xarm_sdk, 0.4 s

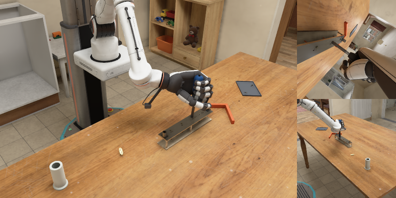R 804 -32 158, 98 12 -18, -15 97 -18, 0, tips 49 92 145, 29 60 90, 8 56 91, -14 51 84, -32 49 80. Base. Camera 1228 -779 717, -60 58 -55, 69 73 1
arm.set_servo_cartesian([804.0, -32.0, 158.5, -135.3, 75.6, -127.2])
arm.set_gripper_position(0)
arm.move_thumb(49.3, 91.8, 145.3)
arm.move_index(29.3, 59.5, 90.1)
arm.move_middle(7.5, 55.7, 91.3)
arm.move_ring(-13.6, 51.2, 84.2)
arm.move_little(-31.5, 49.0, 80.0)
base.move(0.0, 0.0, 0.0)

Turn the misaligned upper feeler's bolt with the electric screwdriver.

arm.set_servo_cartesian([802.5, -17.4, 158.6, -134.9, 75.6, -117.3])
arm.move_thumb(48.6, 92.6, 145.1)
arm.move_index(29.3, 59.6, 86.1)
arm.move_middle(6.8, 66.7, 87.1)
arm.move_ring(-15.5, 61.3, 80.4)
arm.move_little(-31.1, 55.9, 71.1)
